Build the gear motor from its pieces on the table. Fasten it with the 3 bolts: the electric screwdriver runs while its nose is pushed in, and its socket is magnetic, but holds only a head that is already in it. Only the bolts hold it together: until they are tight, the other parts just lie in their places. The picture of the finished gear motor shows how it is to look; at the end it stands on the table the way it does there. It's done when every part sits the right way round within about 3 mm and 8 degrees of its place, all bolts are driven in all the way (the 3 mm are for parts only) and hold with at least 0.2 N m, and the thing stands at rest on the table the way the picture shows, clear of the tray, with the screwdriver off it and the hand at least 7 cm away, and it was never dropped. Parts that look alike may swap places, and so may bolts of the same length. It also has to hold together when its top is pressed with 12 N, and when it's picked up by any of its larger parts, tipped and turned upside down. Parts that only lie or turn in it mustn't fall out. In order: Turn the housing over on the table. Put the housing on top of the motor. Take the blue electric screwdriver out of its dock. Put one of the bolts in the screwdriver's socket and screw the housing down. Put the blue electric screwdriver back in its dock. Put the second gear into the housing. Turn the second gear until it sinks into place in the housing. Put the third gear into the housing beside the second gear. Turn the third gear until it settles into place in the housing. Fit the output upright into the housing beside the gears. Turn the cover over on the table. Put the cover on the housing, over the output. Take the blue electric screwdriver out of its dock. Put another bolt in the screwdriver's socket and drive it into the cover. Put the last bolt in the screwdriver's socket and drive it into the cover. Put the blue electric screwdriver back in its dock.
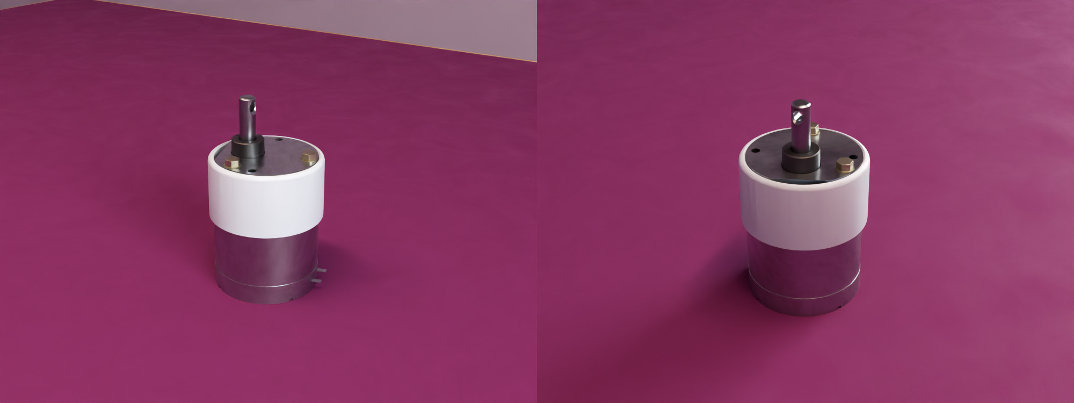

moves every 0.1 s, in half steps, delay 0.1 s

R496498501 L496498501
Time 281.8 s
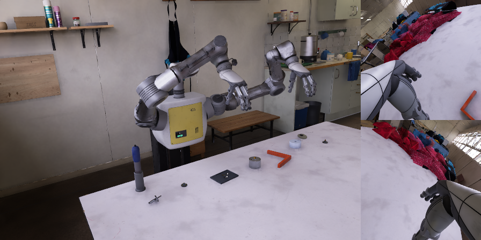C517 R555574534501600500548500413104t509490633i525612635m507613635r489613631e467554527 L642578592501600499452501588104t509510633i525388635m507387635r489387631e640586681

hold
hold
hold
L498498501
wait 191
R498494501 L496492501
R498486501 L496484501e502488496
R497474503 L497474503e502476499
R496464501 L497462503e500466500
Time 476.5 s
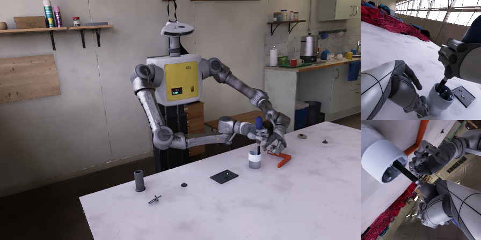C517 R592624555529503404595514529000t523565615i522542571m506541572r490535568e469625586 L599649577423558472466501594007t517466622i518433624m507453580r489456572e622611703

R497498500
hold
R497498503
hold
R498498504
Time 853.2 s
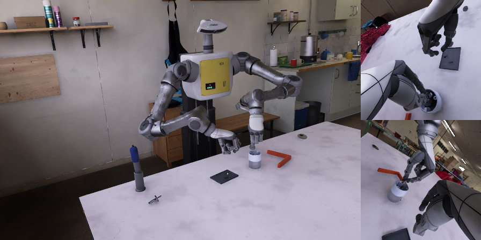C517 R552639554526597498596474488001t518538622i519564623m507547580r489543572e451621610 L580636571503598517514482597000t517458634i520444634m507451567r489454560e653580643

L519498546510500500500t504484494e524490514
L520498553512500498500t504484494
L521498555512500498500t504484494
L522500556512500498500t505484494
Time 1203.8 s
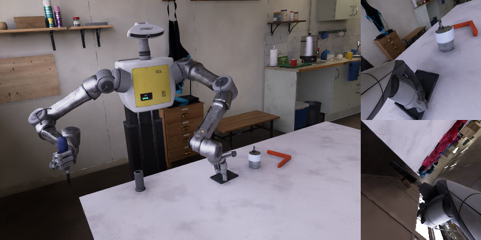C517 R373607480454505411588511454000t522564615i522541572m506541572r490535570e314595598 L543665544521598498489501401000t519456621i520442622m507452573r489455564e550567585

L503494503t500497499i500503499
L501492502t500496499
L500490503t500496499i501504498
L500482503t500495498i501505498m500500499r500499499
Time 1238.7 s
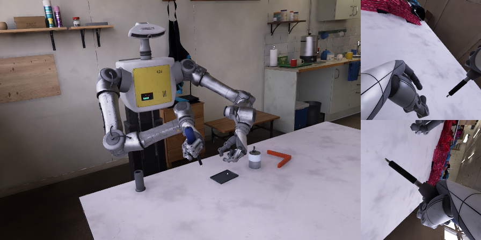C517 R498611490454548425588513454000t522564615i522542572m506541572r490534569e419612544 L537626522423563490466472590006t517466622i519433624m507453580r489456571e585596638

R522480546460452511500 L558472579502522468500
R520480541465458508500 L561472579501522466500
R517482530471466505500 L561474579501520466500e537438555
R509486518478476502500 L560476578499520467500
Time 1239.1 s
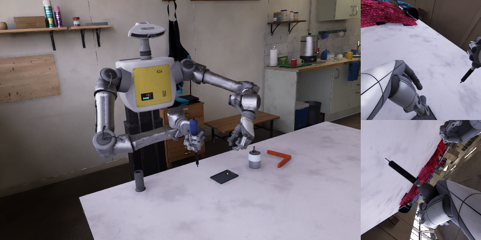C517 R504606499479519404598512482000t522564615i522542572m506541572r490534569e408611541 L550622539439579500473479594006t517466622i519433624m507453580r489456571e594584650

R503490510487486500500 L560476578496520467500
L560474580496522467500
Rm501508490 L559474583496520467500
L559476583494520467500
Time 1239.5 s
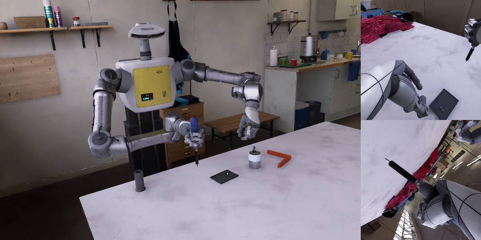C517 R507604502491508401599512492000t522564615i522542572m506541572r490534569e404610540 L563618555460591505482487597006t517466622i519433624m507453580r489456571e599572664

R497498500503498500500 L560478580492520468500
Rr498512488 L560478580492520468500
Rm500508490 L554478577493518469500
L546480570492516473500
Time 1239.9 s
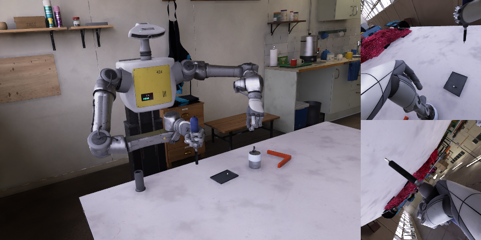C517 R507604501492508401599512493000t522564615i522542572m506541572r490534569e403610539 L577614571483598503493496600006t517466622i519433624m507453580r489456571e601560682

L537484555494514479500
L526490538496510485500
L516492523498506491500
hold
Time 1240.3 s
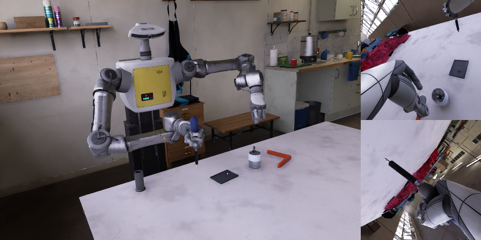C517 R507604502492508401599512493000t522564615i522542572m506541572r490534569e403610539 L586611583499600499503501600006t517466622i519433624m507453580r489456571e598549695

hold
R497496503
Rm499508490
hold
Ri501505490
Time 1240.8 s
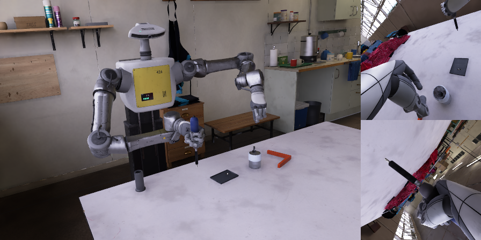C517 R507604502491509401599512493000t522564615i522542572m506541572r490534569e403610539 L587611584500600499504501600006t517466622i519433624m507453580r489456571e598547697

Rr499512489
R494498499m500508490e500492497 B500502500
R492498499 B500503500
R490496498 B500504500
R490498498 B500504500
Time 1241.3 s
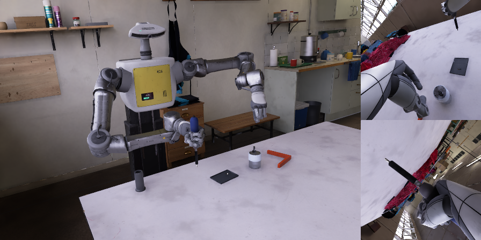C517 R507604502491508401599512493000t522564615i522542572m506541572r490534569e403609539 L588611585500600499504501600006t517466622i519433624m507453580r489456571e599547697

R486496496 B500506500
R485498494 B500507500
R483496495 B500508500
R482496494 B500508500
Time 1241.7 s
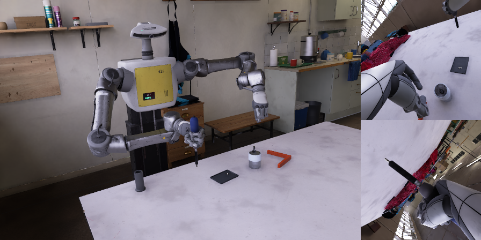C517 R507604501491509401599512493000t522564615i522542572m506541572r490534569e403609540 L590611586500600499504501600006t517466622i519433624m507453580r489456571e601547698

R481496492 B500509500
R478498492 B500510500
R478498492 B500511500
R477498490m501508490 B500512500
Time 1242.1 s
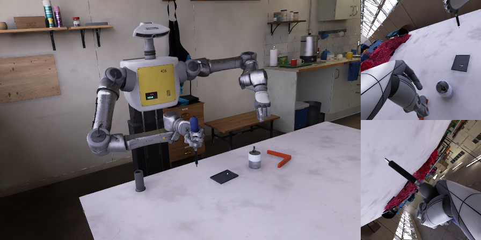C517 R506604501492509401599512493000t522564615i522542572m506541572r490534569e402609542 L593611587500600499504501600006t517466622i519433624m507453580r489456571e604547700

R477498490 B500512500
R474498490 B500513500
R471496490502502499500i500505489 B500514500
R470496488m500508490e473488496 B501515500
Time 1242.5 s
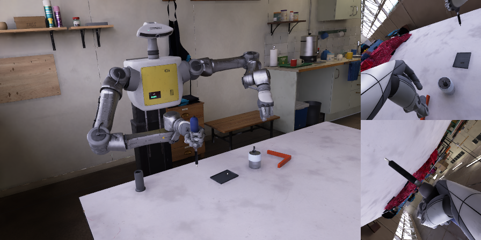C517 R507604502492509401599512493000t522564615i522542572m506541572r490534569e402608544 L598611590500600499504501600006t517466622i519433624m507453580r489456571e608547702

R472498487 B501515500
R470498485 B500516500
R467498485 B500516500
R467496488 B500517500
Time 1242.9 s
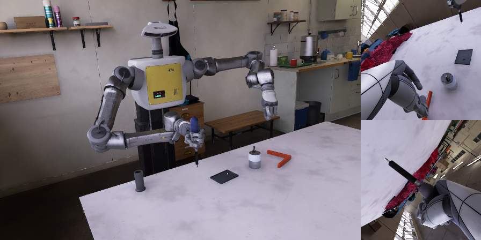C517 R507604501491509401599512492000t522564615i522542572m506541572r490534569e402606546 L604611593500600499504501600006t517466622i519433624m507453580r489456571e614547705

R466496486 B500517500
R466498486 L498498501 B500517500
R466498486m499508490 B500517500
R466498484 B500518500
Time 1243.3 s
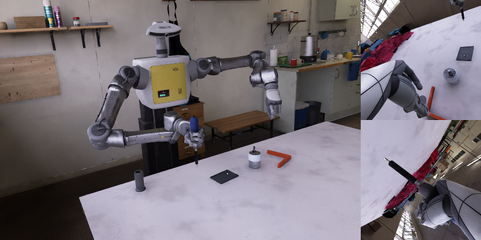C517 R507604501491509401599512492000t522564615i522542572m506541572r490534569e401604550 L610611596500600499504501600006t517466622i519433624m507453580r489456571e620547708

R465496485 B500518499
R466496486e466482499 B500518500
R465498485 B500518500
R465498485 B500519500
